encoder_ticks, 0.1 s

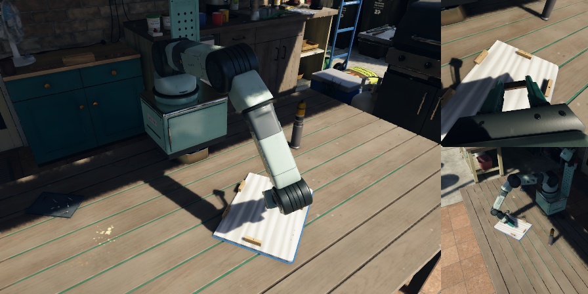R joints 5 73 7 72 19 77 8, 446 61 59, -60 43 -68, 41 89 21, 46. Camera 930 -479 697, -69 47 -55, 56 83 1
2104,2880,2133,2862,2267,2922,2140,46

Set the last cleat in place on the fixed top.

2116,2835,2145,2919,2254,2829,2066,36
